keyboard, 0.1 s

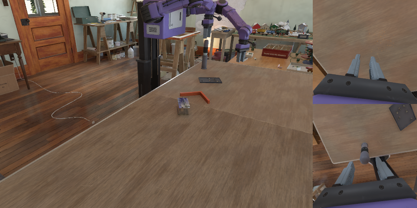R 383 271 1695, -1 100 0, -54 0 -84, 62. L 630 432 1602, 0 100 0, -89 0 -46, 29. Base. Camera 524, 0 45 89, 100 0 0

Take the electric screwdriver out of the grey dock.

R> f6
